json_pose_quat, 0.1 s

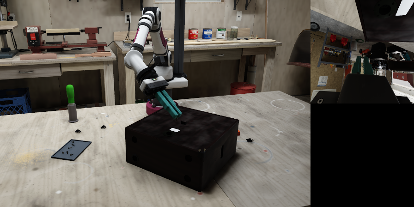R 591 -129 237, 74 38 -55, -47 88 -2, 6. Camera 1333 -389 553, -91 24 -34, 26 97 0
{"arm": {"position": [0.591, -0.129, 0.237], "rotation": [0.463, -0.215, 0.853, 0.107], "gripper": 0.006}}

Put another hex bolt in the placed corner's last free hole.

{"arm": {"position": [0.626, -0.104, 0.233], "rotation": [0.524, -0.161, 0.831, 0.088], "gripper": 0.000}}
